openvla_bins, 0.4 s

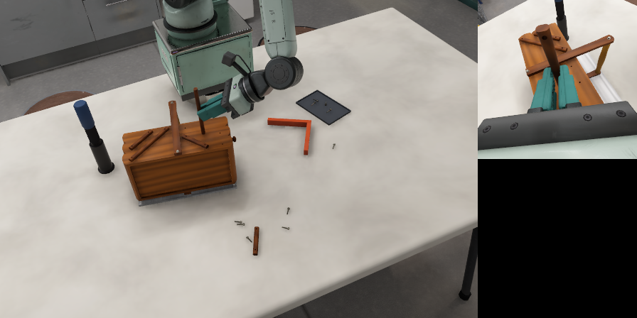R -83 -114 1108, -82 35 46, 9 -71 70, 11. Camera 920, -8 -71 -70

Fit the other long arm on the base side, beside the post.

128 131 130 128 128 128 0
